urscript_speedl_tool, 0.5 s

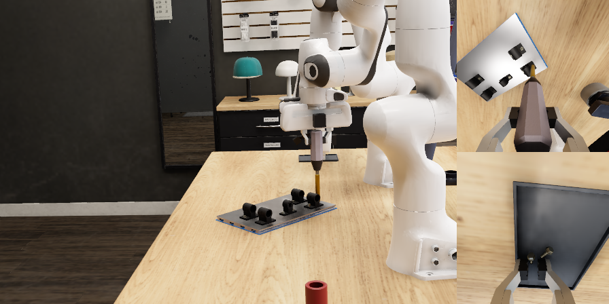R 324 584 2472, 0 100 -1, 1 1 100, 12. L 230 394 1877, 0 100 1, 99 -1 12, 33. Camera 600, -1 22 98, 100 5 0

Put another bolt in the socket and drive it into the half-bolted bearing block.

speedl(in_tool([0.000, 0.000, 0.000, 0.00, 0.00, 0.00]), a=5) # right
rq_move(218) # right
speedl(in_tool([0.001, 0.000, 0.006, 0.00, 0.00, 0.00]), a=5) # left
rq_move(183) # left
